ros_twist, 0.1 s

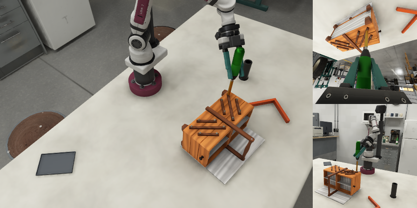R 431 45 287, 53 -41 -74, 61 79 0, 33. Camera 645 -603 921, -44 45 -78, 77 64 -6

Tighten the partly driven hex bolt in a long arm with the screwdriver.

twist: {linear: {x: -0.003, y: 0.003, z: -0.015}, angular: {x: 0.00, y: 0.00, z: 0.00}}
gripper: {position: 0.001}
